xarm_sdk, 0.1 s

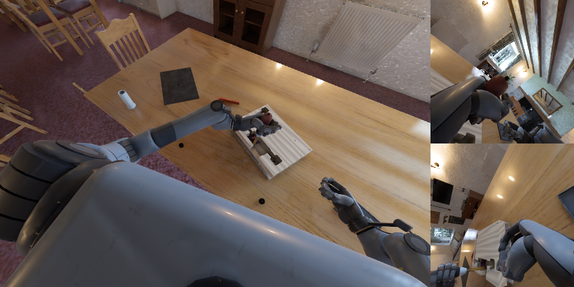R 360 -285 121, 35 94 1, 77 -29 -56, 0, tips 18 39 107, 24 50 109, 6 43 72, -13 41 64. L 432 -83 212, -51 -86 3, -86 51 -3, 0, tips 39 -59 104, 24 -37 71, 6 -35 70, -12 -32 65. Base. Head 21 62. Camera 110 23 648, 44 17 -88, 36 -93 0
right.set_servo_cartesian([360.0, -285.4, 120.7, -89.1, -55.6, -21.4])
right.set_gripper_position(0)
right.move_thumb(17.6, 39.2, 107.4)
right.move_index(24.2, 50.0, 108.7)
right.move_middle(5.6, 43.5, 72.4)
right.move_ring(-13.2, 40.6, 64.2)
left.set_servo_cartesian([431.5, -83.4, 212.5, -40.7, -87.6, 100.3])
left.set_gripper_position(0)
left.move_thumb(38.6, -59.5, 103.9)
left.move_index(24.0, -36.5, 70.8)
left.move_middle(5.6, -35.5, 70.1)
left.move_ring(-12.4, -31.6, 64.6)
base.move(0.0, 0.0, 0.0)
head.move(21.0, 62.2)

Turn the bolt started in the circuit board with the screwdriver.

right.set_servo_cartesian([360.0, -285.5, 120.7, -89.1, -55.6, -21.4])
right.move_thumb(17.8, 39.6, 107.2)
right.move_index(24.2, 49.6, 108.4)
right.move_middle(5.6, 43.5, 71.8)
right.move_ring(-13.2, 40.6, 64.3)
left.set_servo_cartesian([440.1, -88.8, 212.4, -40.8, -87.7, 109.6])
left.move_thumb(36.5, -64.4, 101.9)
left.move_index(23.0, -43.5, 55.8)
left.move_middle(7.6, -45.4, 57.2)
left.move_ring(-11.4, -43.6, 54.4)
